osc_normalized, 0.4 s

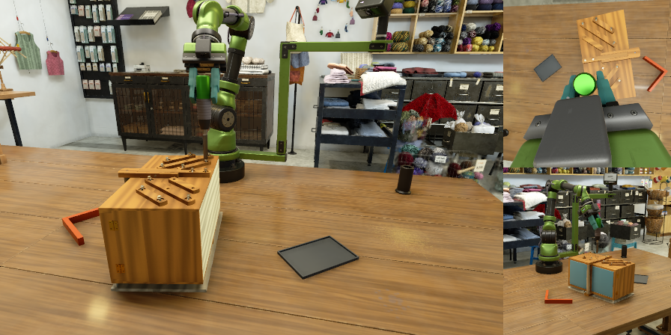R 372 80 329, 56 12 -82, 20 -98 0, 35. Camera 1021 324 400, -93 -19 -33, -21 98 1

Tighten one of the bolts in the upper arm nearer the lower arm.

[-0.005, -0.002, -0.021, 0.000, 0.000, 0.000, 0.46]
